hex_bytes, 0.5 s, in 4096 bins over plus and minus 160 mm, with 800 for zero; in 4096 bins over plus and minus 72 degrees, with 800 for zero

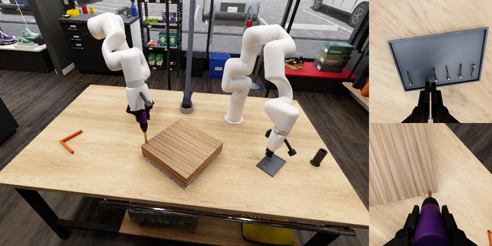R -180 544 719, 12 98 -17, -80 -1 -60, 36. L 477 762 711, -6 100 -2, -82 -6 -57, 2. Camera 807, 2 63 78, 100 -3 0

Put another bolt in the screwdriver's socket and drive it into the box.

7F67F8817800800800FFF5BDBF56AA57978CB27FFF
